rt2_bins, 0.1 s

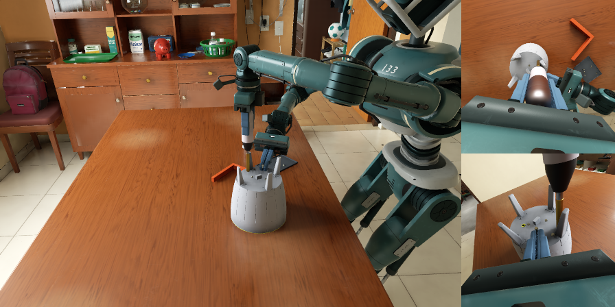R 472 73 155, 36 84 -40, 92 -39 1, 2. L 523 78 294, 0 0 -100, -38 -93 0, 36. Base. Camera 595 1004 716, -2 -88 -48, -100 3 -3

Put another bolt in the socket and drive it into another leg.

0 128 128 128 128 128 128 255 128 129 130 128 128 128 254 128 128 128
